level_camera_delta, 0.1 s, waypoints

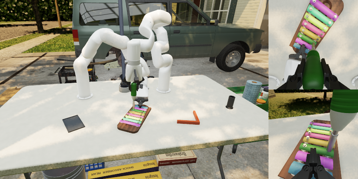R 41 555 989, -11 33 -94, -99 0 12, 0. L -4 415 960, 0 100 0, -99 0 -17, 35. Camera 1360, 0 41 91, 100 0 0

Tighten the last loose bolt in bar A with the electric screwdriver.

R500504500501500501500 L500505501501500500465
